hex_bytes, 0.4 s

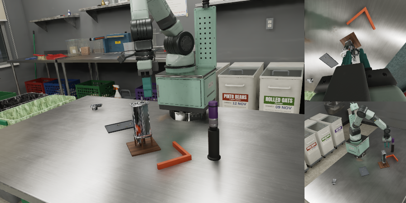R -36 238 889, 1 100 -2, -4 -2 -100, 27. Camera 480, -3 29 96, 100 9 0

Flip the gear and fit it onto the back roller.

6B96707E07FA8033ACD1E
